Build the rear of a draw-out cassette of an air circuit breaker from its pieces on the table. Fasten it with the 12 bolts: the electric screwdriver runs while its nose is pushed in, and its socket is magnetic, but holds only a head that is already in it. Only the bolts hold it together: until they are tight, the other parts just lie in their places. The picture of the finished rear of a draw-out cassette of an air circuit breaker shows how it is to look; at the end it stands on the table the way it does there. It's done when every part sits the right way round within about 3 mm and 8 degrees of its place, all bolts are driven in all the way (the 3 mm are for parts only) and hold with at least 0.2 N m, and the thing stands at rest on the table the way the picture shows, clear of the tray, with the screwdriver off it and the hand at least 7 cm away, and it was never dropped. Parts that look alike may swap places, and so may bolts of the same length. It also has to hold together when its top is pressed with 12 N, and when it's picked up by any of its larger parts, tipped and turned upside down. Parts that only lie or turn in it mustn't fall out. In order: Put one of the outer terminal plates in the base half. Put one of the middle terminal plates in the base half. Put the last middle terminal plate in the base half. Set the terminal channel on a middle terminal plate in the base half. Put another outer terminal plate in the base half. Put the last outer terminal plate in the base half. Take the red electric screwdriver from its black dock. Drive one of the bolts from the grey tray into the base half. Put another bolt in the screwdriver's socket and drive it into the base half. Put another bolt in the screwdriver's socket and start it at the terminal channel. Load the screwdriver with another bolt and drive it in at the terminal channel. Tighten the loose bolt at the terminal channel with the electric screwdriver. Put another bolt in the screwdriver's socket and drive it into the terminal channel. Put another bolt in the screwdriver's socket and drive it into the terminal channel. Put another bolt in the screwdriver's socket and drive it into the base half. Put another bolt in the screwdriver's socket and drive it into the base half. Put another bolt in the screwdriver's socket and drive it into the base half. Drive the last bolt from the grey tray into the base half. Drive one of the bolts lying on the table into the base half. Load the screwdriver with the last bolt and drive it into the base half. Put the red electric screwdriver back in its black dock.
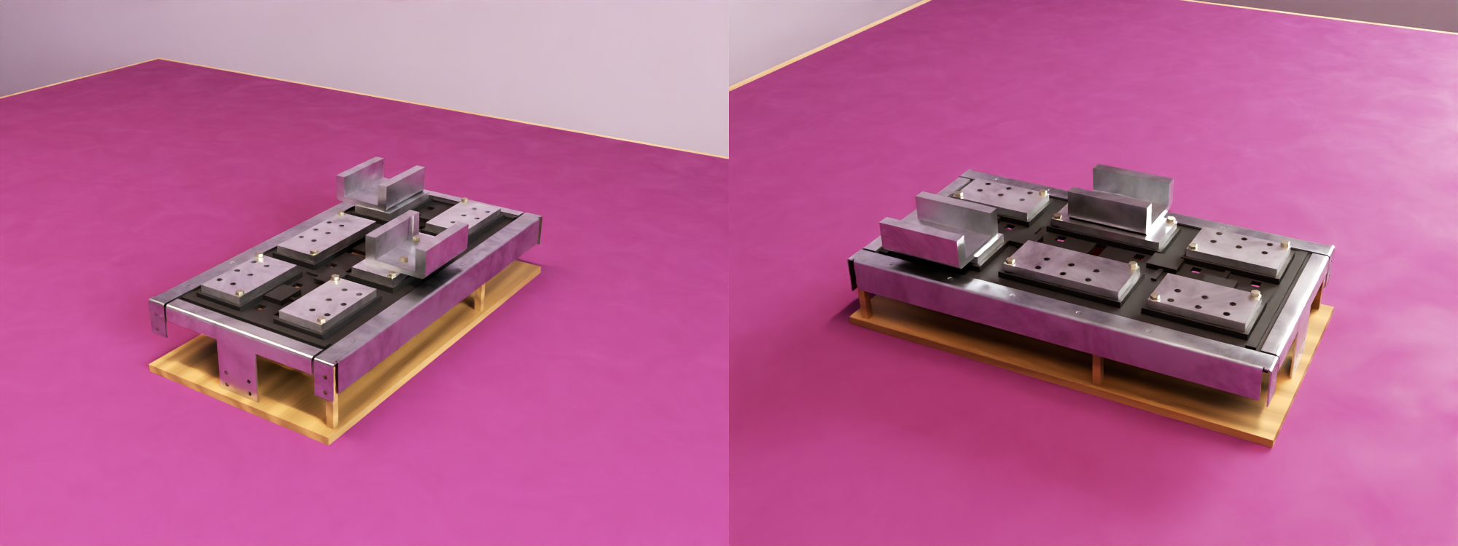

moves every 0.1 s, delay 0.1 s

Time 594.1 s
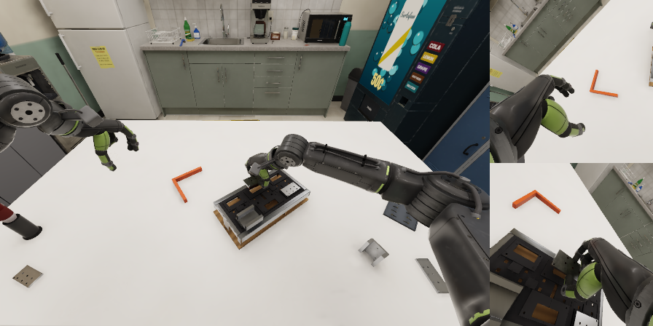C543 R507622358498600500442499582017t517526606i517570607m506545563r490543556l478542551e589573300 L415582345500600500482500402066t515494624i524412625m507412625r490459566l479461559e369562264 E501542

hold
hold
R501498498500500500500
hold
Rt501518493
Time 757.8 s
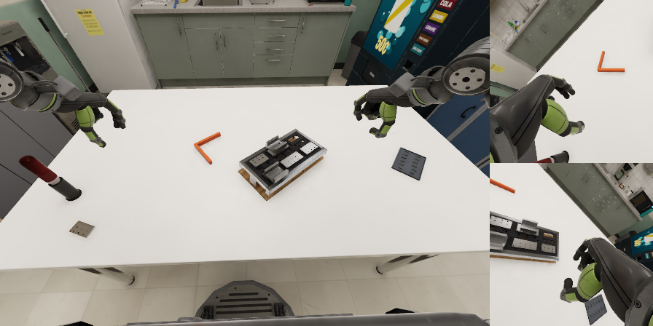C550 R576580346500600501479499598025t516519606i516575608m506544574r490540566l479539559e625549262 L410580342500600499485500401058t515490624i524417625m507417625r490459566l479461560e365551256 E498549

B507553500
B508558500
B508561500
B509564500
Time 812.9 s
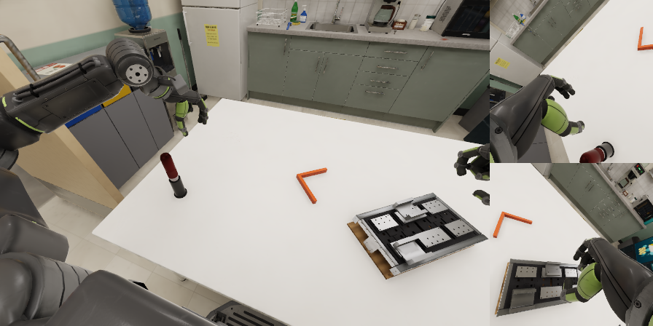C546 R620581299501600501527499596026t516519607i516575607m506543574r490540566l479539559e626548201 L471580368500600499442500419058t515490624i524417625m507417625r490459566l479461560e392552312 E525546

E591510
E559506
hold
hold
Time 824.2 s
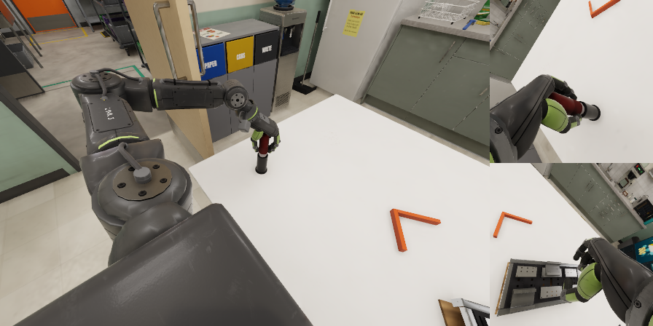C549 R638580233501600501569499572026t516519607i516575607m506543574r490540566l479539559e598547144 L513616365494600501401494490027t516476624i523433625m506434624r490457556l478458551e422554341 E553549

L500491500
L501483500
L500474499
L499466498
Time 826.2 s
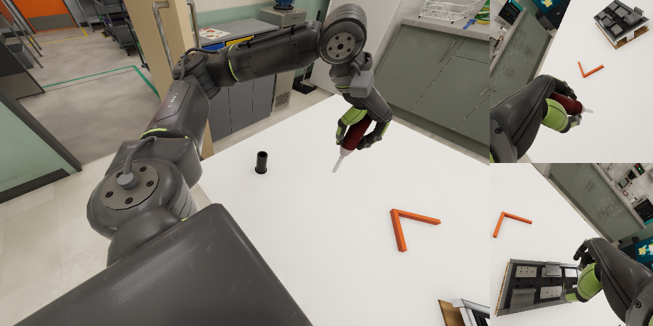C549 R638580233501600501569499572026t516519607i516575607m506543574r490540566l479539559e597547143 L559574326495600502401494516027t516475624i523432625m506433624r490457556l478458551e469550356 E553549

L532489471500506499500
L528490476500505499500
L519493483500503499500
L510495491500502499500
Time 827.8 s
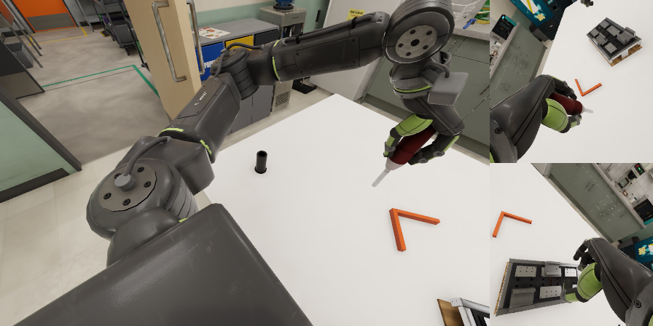C549 R638579232501600501569499572026t516519607i516575607m506543574r490540566l479539559e598547142 L575569313496600503403495525027t516475624i523432625m506433624r490457556l478458551e492547351 E553549

B500476500
B500471500
B499466499
B499461499
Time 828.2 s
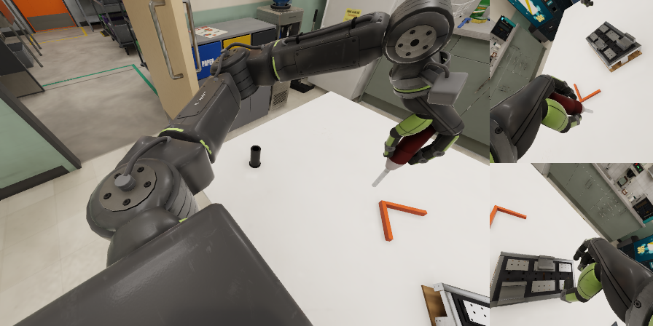C549 R638580232501600501569499572026t516519607i516575607m506543574r490540566l479539559e597547143 L575569313496600503403495525027t516475624i523432625m506433624r490457556l478458551e492547351 E553549

B500457500
B500453500
B499449499
B499446499
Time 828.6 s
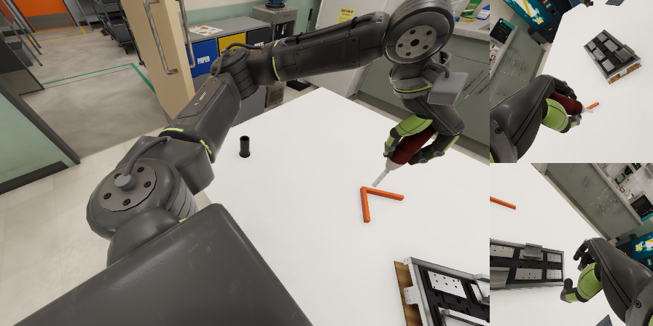C549 R638580232501600501569499572026t516519607i516575607m506543574r490540566l479539559e597547143 L575569313496600503403495525027t516475624i523432625m506433624r490457556l478458551e492547351 E553549

B500443500
B500440500
B499438500
B499436499
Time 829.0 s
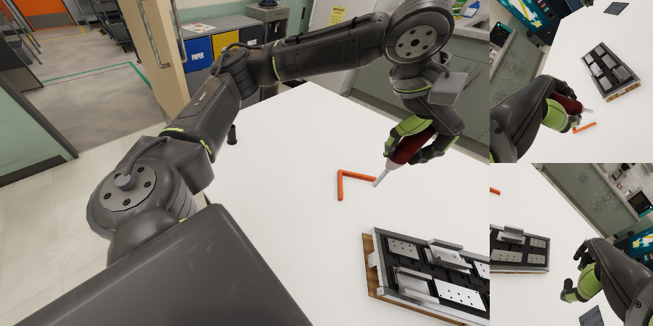C549 R638580232501600501569499572026t516519607i516575607m506543574r490540566l479539559e597547143 L575569313496600503403495525027t516475624i523432625m506433624r490457556l478458551e492547351 E553549

B500435499
B500434499
B499433500
B499433500
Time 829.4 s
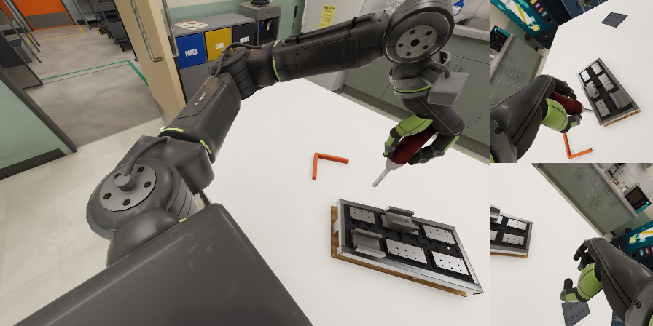C549 R638580233501600501569499572026t516519607i516575607m506543574r490540566l479539559e597547143 L575569313496600503403495525027t516475624i523432625m506433624r490457556l478458551e491547352 E553549

B499434499
B500434499
B500436500
B499437500
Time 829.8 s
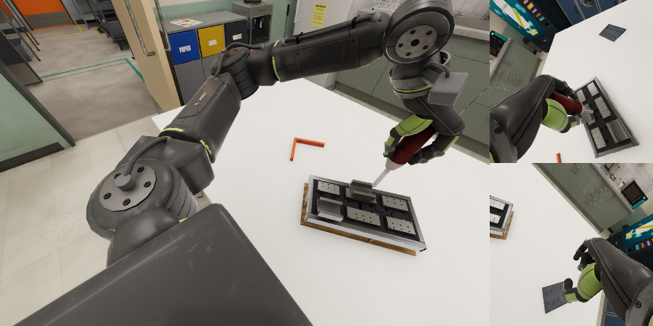C549 R638580233501600501569499572026t516519607i516575607m506543574r490540566l479539559e597547143 L575569313496600503403495525027t516475624i523432625m506433624r490457556l478458551e491547352 E553549

B499439499
L497498500500500500500 B500442499
B500445500
B499448500
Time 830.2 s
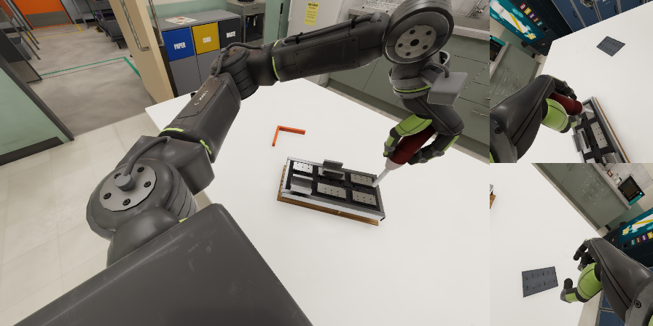C549 R638580233501600501569499572026t516519607i516575607m506543574r490540566l479539559e597547144 L575569313495600503403495525027t516475624i523432625m506433624r490457556l478458551e491547352 E553549

B499452500
B500456499
B500460499
B499465500
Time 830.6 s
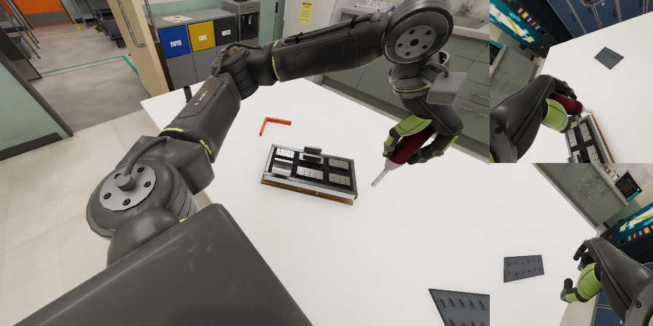C549 R638580233501600501569499572026t516519607i516575607m506543574r490540566l479539559e597547144 L574569313495600503403495525027t516475624i523432625m506433624r490457556l478458551e491547352 E553549

B499470500
B500474500
B500479500
B500485500
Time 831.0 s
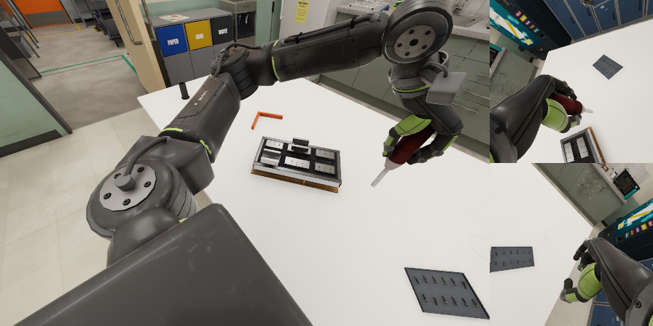C549 R638580233501600501569499572026t516519607i516575607m506543574r490540566l479539559e598547143 L574569313495600503403495525027t516475624i523432625m506433624r490457556l478458551e491547351 E553549

B500490500
hold
hold
hold
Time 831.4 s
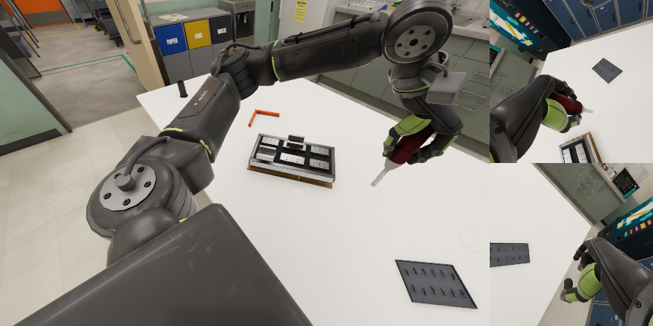C549 R638580233501600501569499572026t516519607i516575607m506543574r490540566l479539559e597547144 L574569313495600503403495525027t516475624i523432625m506433624r490457556l478458551e491547352 E553549

hold
hold
hold
hold
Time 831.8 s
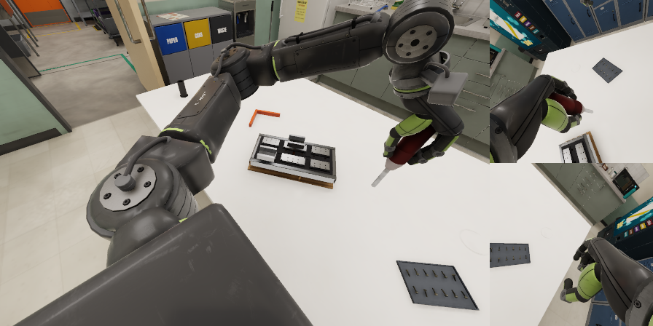C549 R638580233501600501569499572026t516519607i516575607m506543574r490540566l479539559e597547143 L575569313495600503403495525027t516475624i523432625m506433624r490457556l478458551e491547352 E553549

hold
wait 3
E499500
E486502
E459507
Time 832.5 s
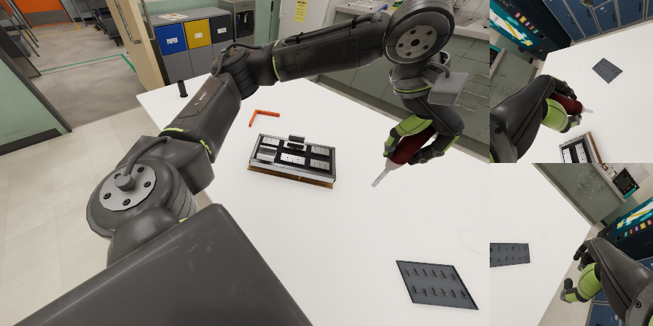C549 R638580233501600501569499572026t516519607i516575607m506543574r490540566l479539559e597547143 L575569313495600503403495525027t516475624i523432625m506433624r490457556l478458551e491547352 E553549

E425512
E396517
E381520
E385519
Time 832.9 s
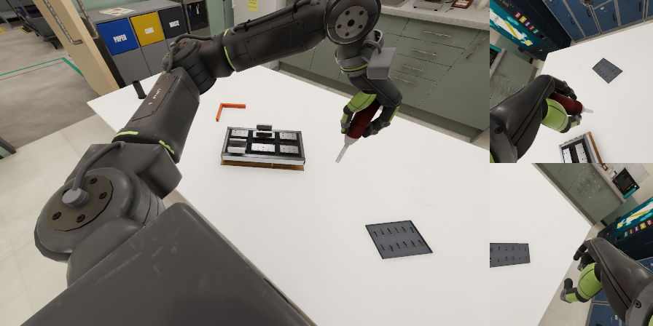C552 R633579269501600501549499587026t516519607i516575607m506543574r490540566l479539559e616546172 L551569331495600502400495500027t516475624i523432625m506433624r490457556l478458551e460546347 E539551

E407515
E442509
hold
hold
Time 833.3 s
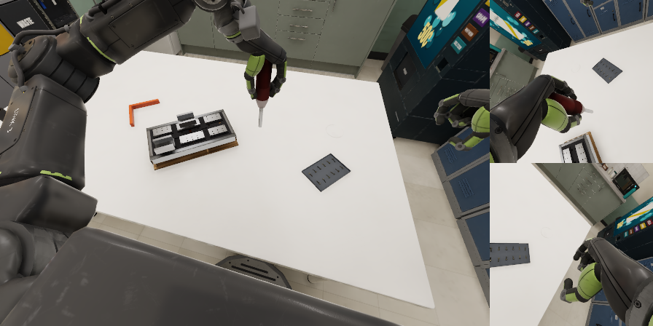C556 R604578323500600501508499600026t516519607i516575607m506543574r490540566l479539559e629545228 L504567345494600499409495458027t516475624i523432625m506433624r490457556l478458551e415545322 E514555

hold
Lm500505498
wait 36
Li500504499
hold
hold
hold
hold
hold
hold
hold
hold
hold
hold
hold
hold
hold
hold
hold
hold
hold
hold
hold
hold
hold
hold
hold
hold
hold
hold
hold
hold
hold
hold
hold
Lt502487496
hold
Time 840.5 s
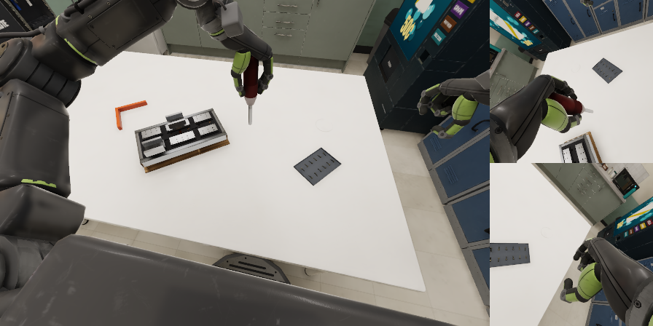C556 R601577327500600501504499600026t516519607i516575607m506543574r490540566l479539559e629545233 L500567345495600499411495455027t516475624i524432625m506433624r490457556l478458551e412545319 E512556

hold
Lt501487497i499505499
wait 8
Lt500487496
hold
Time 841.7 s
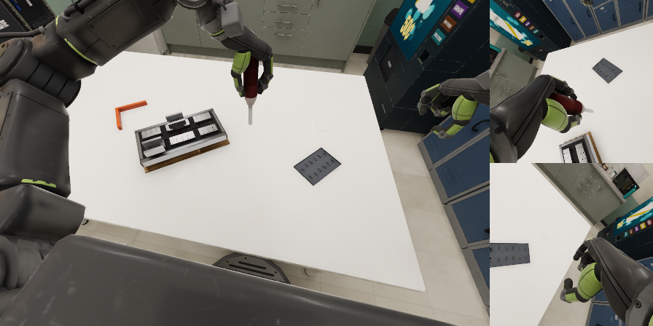C556 R601577327500600501504499600026t516519607i516575607m506543574r490540566l479539559e629545233 L500567345495600499411495455027t517474624i524432625m506433624r490457556l478458551e412545319 E512556

hold
Lt500487497
hold
hold
hold
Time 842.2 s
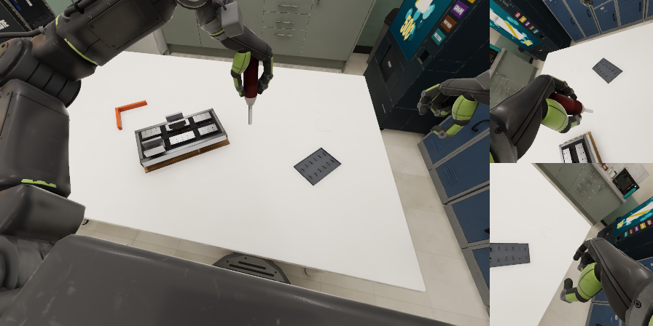C556 R601577327500600501504499600026t516519607i516575607m506543574r490540566l479539559e629545233 L500567345495600499411495455027t516474624i524432625m506433624r490457556l478458551e412545319 E512556

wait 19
Rt501505500i501495500
hold
R497500500500499500500t501511500i501489500
R495502500500496500500i501495500
R492504501500492500500i500495500
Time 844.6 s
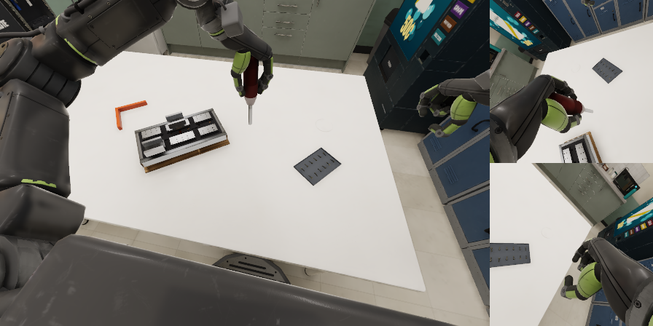C556 R600578327500600501503499600015t517526607i517567608m506543574r490540566l479539559e629545233 L500567345495600499411495455027t516474624i524432625m506433624r490457556l478458551e412545319 E512556

R488510502500487500500t500499500i500499500
R483516504500481500500t500500498i501493497m500500498r500500498l500500499
R480523505500477500500t501510495i503485493m500500497r500500497l500500497
R477529505500475500500t502520489i504478487m500500497r500500497
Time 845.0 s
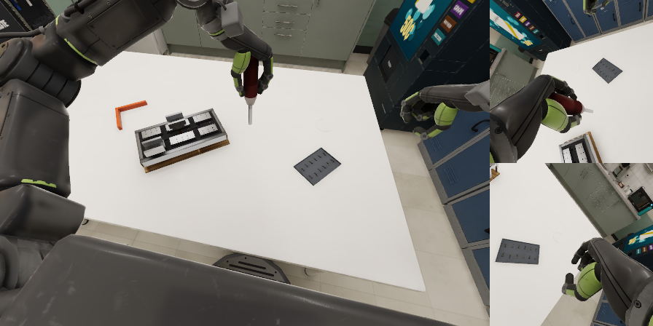C556 R594584329500600501480499598009t517529606i518562606m506543573r490540565l479539559e629546235 L500567345495600499411495455027t516474624i524432625m506433624r490457556l478458551e412545319 E512556

R475534506500474500500t502518492i503484492m500500497r500500497l501500497
R474537506501474500500t500494504i498511506m500500502r500500502l500500503
R473540505501474500500i498511506m500500504r500500502l500500503
R473542504500475500500m500500502e493512525
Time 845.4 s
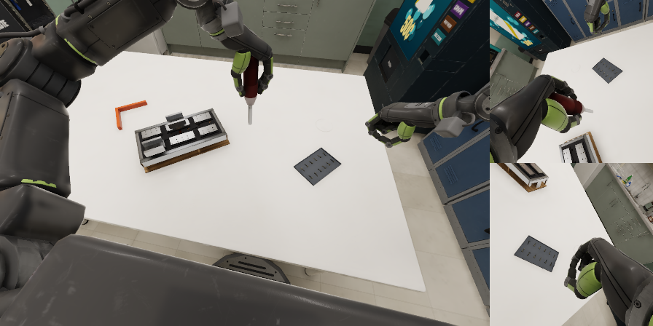C556 R585597332500600501448499586000t518540602i520552602m506543571r490540563l479539556e628550242 L500567345495600499411495455027t516474624i524432625m506433624r490457556l478458551e412545319 E512556

R473543505500475500500i499504502m500500502r500500502
R473542506500475500500i499501501 Lm500506498
R475541506501474500500m500500501
R477539506501474500500
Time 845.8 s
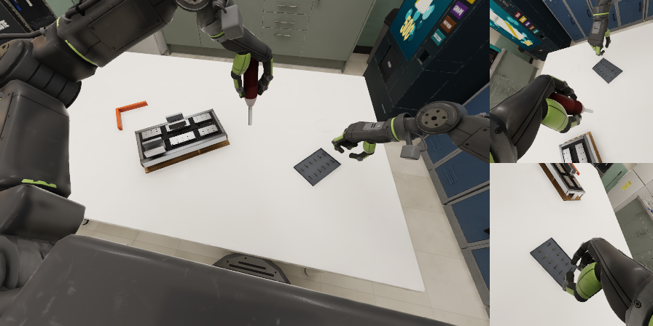C556 R573619335500600500418500557006t518532606i518562608m506543574r490540566l479539559e624557253 L500568345495600499411495455027t516474624i524432625m506433624r490457556l478458551e412545319 E512556

R479536505500477500500e482520530
R482531505500480500500
R487522504501485500500
R491515502501491500500
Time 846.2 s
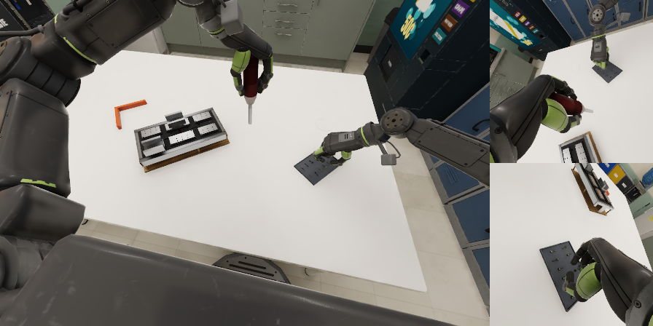C556 R565633337500600500404500527006t518532606i518562608m506543574r490540566l479539559e617565265 L500566345495600499411495455027t516474624i524432625m506433624r490457556l478458551e412544319 E512556

R495509500500496499500
R498503500500498499500
hold
hold
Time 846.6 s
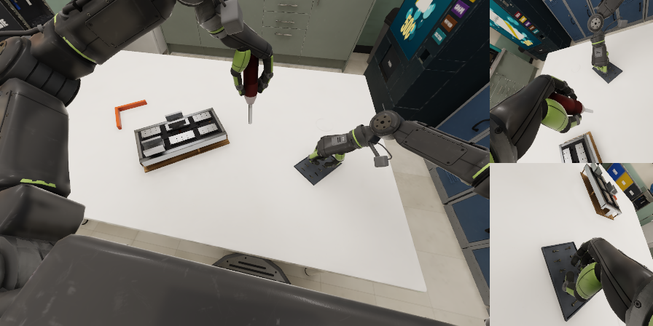C556 R563637338501600500402501521006t518532606i518562608m506543574r490540566l479539559e614568269 L500566345495600499411495455027t516474624i524432625m506433624r490457556l478458551e412544319 E512556

R500499499
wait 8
Lt501487496
hold
hold
Lt501487497
hold
hold
hold
hold
hold
hold
hold
R500501499
R500503498501499500500
R500506496501498501500
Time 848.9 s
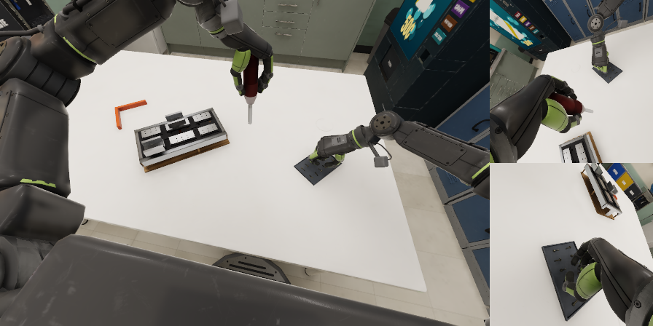C556 R563637338501600501402501521006t518532606i518562608m506543574r490540566l479539559e614568269 L500566345495600499411495455027t516475624i524432625m506433624r490457556l478458551e412544319 E512556

R500509495500498501500
R500510496500498500500
R499509497
R499506498
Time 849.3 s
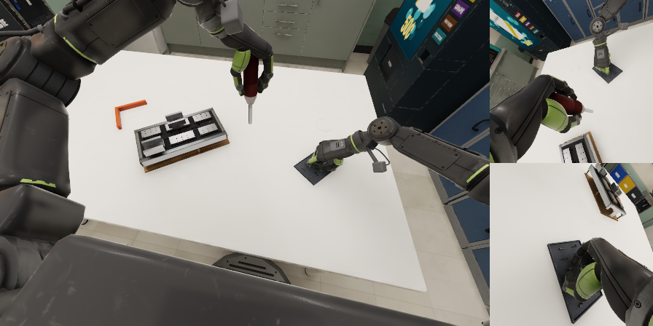C556 R563642336500600501402500518006t518532606i518562608m506543574r490540566l479539559e613571268 L500566345495600499411495455027t516475624i524432625m506433624r490457556l478458551e412544319 E512556

hold
R500501499
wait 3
Ri500501501
Rt499501500i500499501
Rt500502500i500499500m500500499r500500499
Rt500505499i500496499m500500497r500500497l500500498
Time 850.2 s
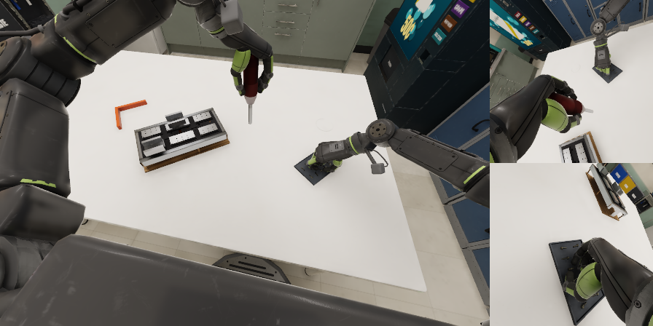C556 R563643336500600501402500518006t518532606i518562607m506543574r490540566l479539559e613571269 L500566345495600499411495455027t516475624i524432625m506433624r490457556l478458551e412544319 E512556

Rt501506498i501495498
Ri501495498m500500497r500500497l501500497
R500501499t500503498m500500497r500500497
Rt500501499i500499500m500500497r500500497l501501497
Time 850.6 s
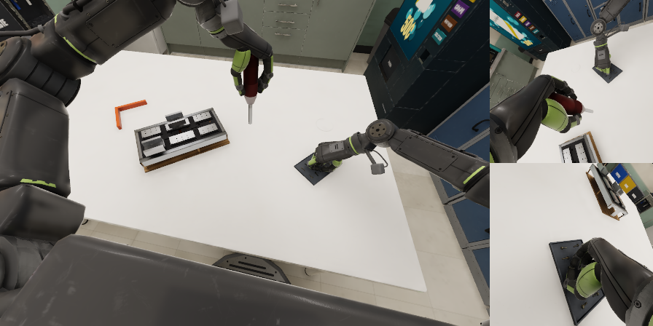C556 R563643336500600501402500518000t518538605i519557605m506543571r490540564l479539557e613572268 L500566345495600499411495455027t516475624i524432625m506433624r490457556l478458551e412544319 E512556

R500500499t500499500i500500501m500500497r500500497
R500501498t499496503i499504503m500500505r500500504l499500504
Ri499503503m500500503r500500503l500499503
Rt499499502i499502503m500501506r500501505l500499504
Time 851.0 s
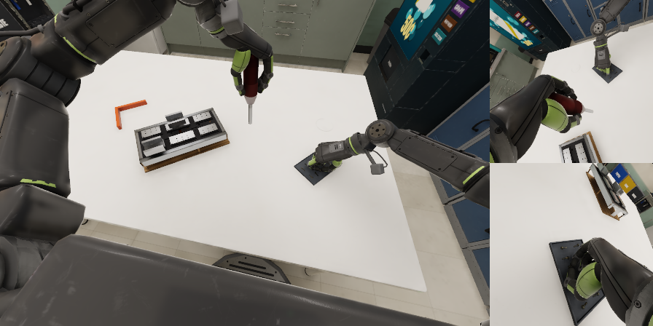C556 R563643336500600501402500518000t518538604i519556605m506543568r490540561l479540555e613572269 L500566345495600499411495455027t516475624i524432625m506433624r490457556l478458551e412544319 E512556

Rt500501501i500501502m500501502r500501502
R500502499t500503499i500498500m500500499r500501499l500501499
R500502499t501505498i501496499m500500497r500500497l500500497
R500501499
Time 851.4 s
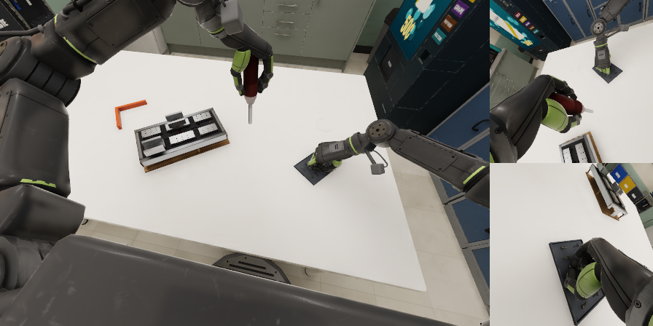C556 R563643336500600501402500518000t518539605i519556606m507543573r490541565l479539558e613572269 L500566345495600499411495455027t516475624i524432625m506433624r490457556l478458551e412544319 E512556

Rt500504499m500500497r500500497l501500498
Rt500503499m500500497r500500497l501501498
R500501498m500500497l501501498
Rm500500497r500500497l500500498
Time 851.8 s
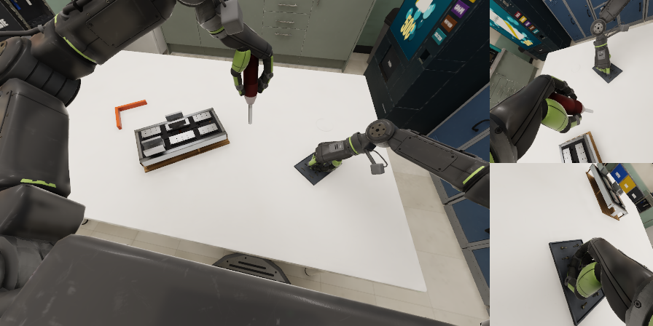C556 R563643336500600501402500518000t518541605i520555605m507544569r490540561l479540555e613572269 L500566345495600499411495455027t516475624i524432625m506433624r490457556l478458551e412544319 E512556

Rm500500497l500500498
Rm500500497r500501497
Rl500501499
Rm500501498l500501499
Rr499501499e488548486
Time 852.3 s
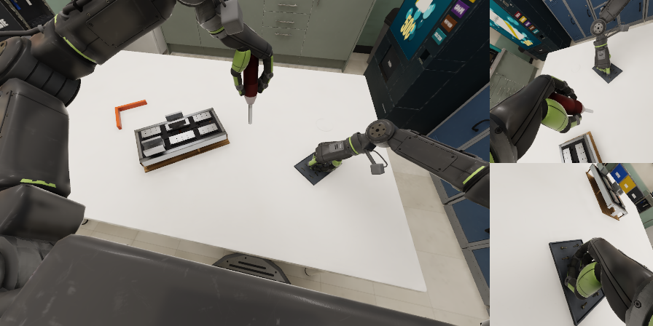C556 R563643336500600501402500518000t518541605i520555605m507544565r490541558l479540553e613572269 L500566345495600499411495455027t516475624i524432625m506433624r490457556l478458551e412544319 E512556

Rl500501499
R504501498t500503499i500497499r499501499
R503498498r500501499l500501499
R501494499i500497500m500500499
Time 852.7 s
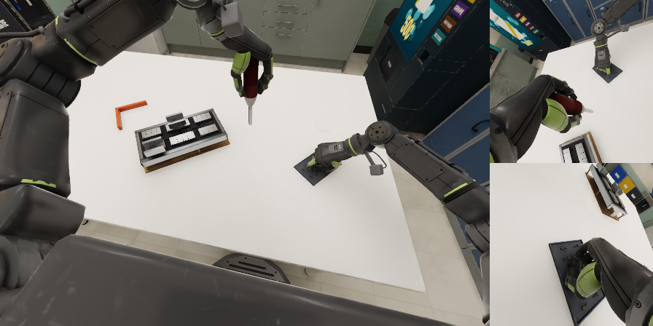C556 R563644336499600501402499518000t518541604i519555605m507545564r490542557l479541551e610584265 L500567345495600499411495455027t516475624i524432625m506433624r490457556l478458551e412545319 E512556

R500489499
R499488500
R499490500i501496498
hold
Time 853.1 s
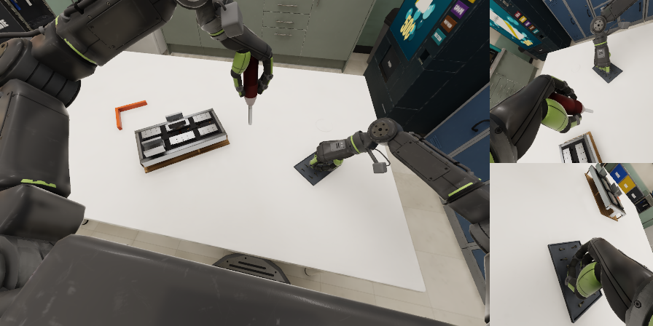C556 R563641336500600501402500518000t518541605i519554607m507545563r490543556l478542551e611583264 L500567345495600499411495455027t516475624i524432625m506433624r490457556l478458551e412545319 E512556

R499497499
hold
hold
hold
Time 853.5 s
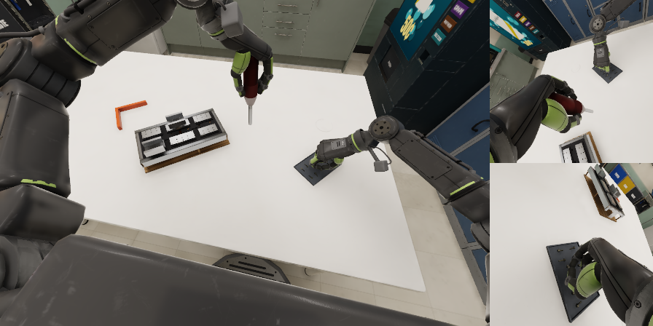C556 R563639336500600501402500518000t518541605i519554607m507545563r490543556l478542551e611583265 L500567345495600499411495455027t516475624i524432625m506433624r490457556l478458551e412545319 E512556

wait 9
Rt500503499
hold
hold
hold
hold
hold
R500497499
R499495500499501502500 L500496499
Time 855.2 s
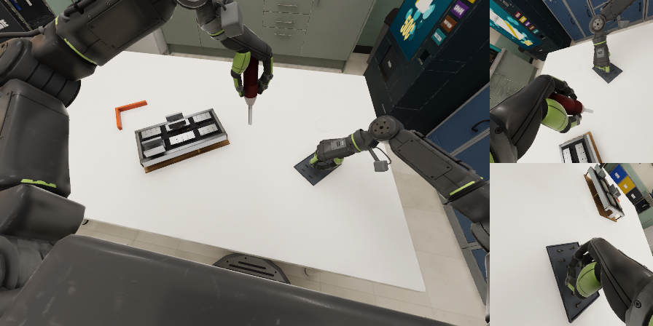C556 R563639336500600501402500518000t518541605i519554607m507545563r490543556l478542551e611583265 L500567345495600499411495455027t516475624i524432625m506433624r490457556l478458551e412545319 E512556

R497493500498502504500 L500494498
R494490500497504506500 L502492498500500499500
R492487500496506509500t501503499 L503489498500500498500
R491486500494507512500 L505486498500500496500
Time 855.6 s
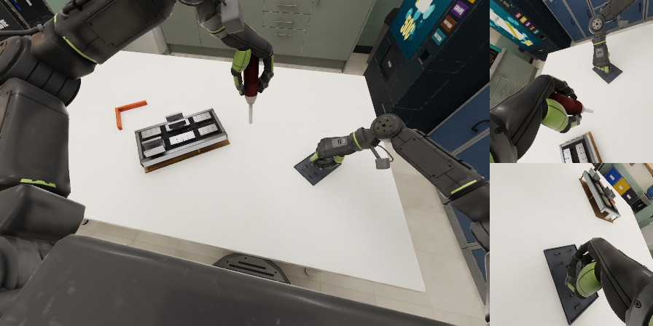C556 R561637336495600498402495521000t518541605i519554607m507545563r490543556l478542551e611583265 L500566345495600499411495455027t516475624i524432625m506433624r490457556l478458551e412544319 E512556

R491487500493508513500 L507486497500500496500
R491488501492509513500 L509488496500500495500
R490488501491509513500 L510489495499500494500
R490489501491508514500 L510491495499500494500
